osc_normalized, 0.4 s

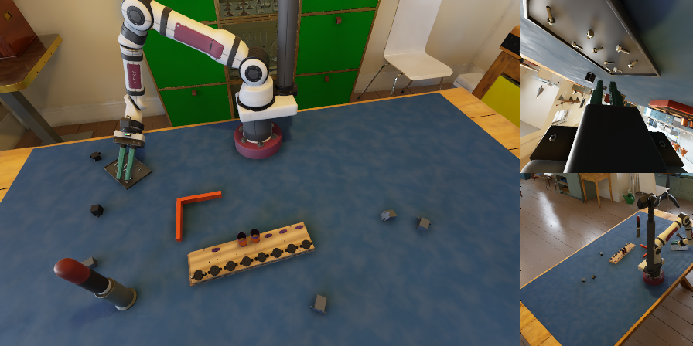R 101 -447 40, 79 -27 -55, 15 95 -26, 12. Camera 654 -95 614, -63 9 -77, 18 98 -3

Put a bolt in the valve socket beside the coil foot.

[-0.383, -0.033, -0.048, 0.171, -0.232, -0.318, 0.70]
